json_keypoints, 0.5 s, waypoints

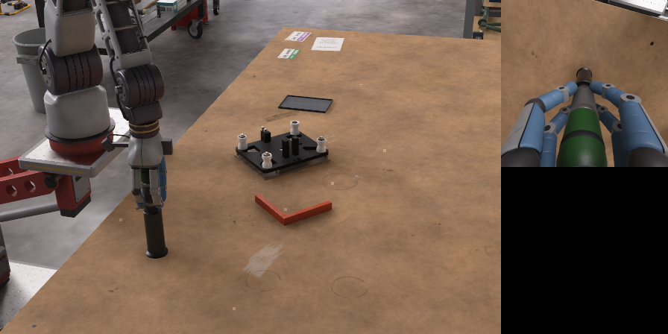R 618 -279 137, 0 0 -100, -23 97 0, 17, tips 18 -18 147, 18 15 147, -18 10 148, -18 -13 147. Base. Camera 1272 -1524 928, -29 84 -46, 95 31 -4
{"arm": {"points": [618.4, -278.4, 256.5, 622.5, -296.9, 136.6, 613.9, -260.6, 136.5], "thumb": [18.5, -17.9, 146.8], "index": [18.4, 15.5, 147.0], "middle": [-18.4, 10.4, 147.5], "ring": [-18.4, -13.1, 147.4]}, "base": [0.0, 0.0, 0.000]}

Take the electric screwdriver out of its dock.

{"arm": {"points": [618.2, -278.1, 252.3, 620.0, -288.0, 132.3, 615.3, -268.5, 132.3], "thumb": [18.6, 10.8, 132.3], "index": [18.4, -23.4, 123.7], "middle": [-18.4, -27.5, 122.1], "ring": [-18.4, 25.5, 123.7]}}
